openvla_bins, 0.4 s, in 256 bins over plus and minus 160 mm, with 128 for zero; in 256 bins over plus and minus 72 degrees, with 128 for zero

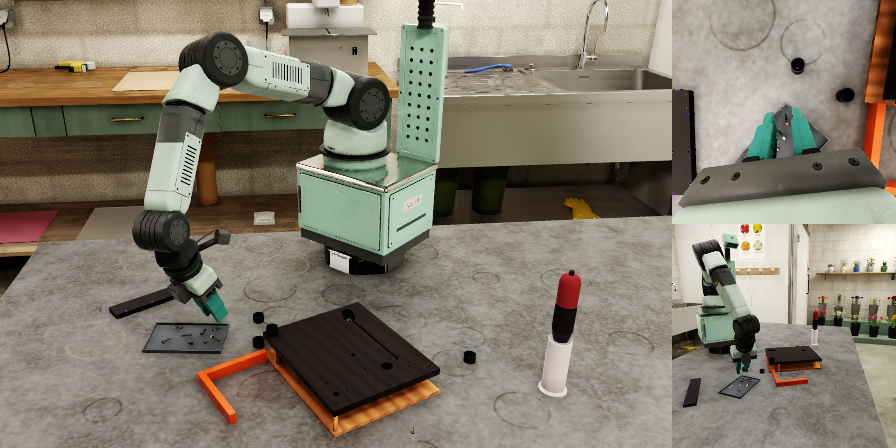R -237 168 1261, 28 70 66, 75 27 -61, 24. Camera 712, 0 -92 -40

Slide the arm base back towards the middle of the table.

128 127 127 128 128 128 66
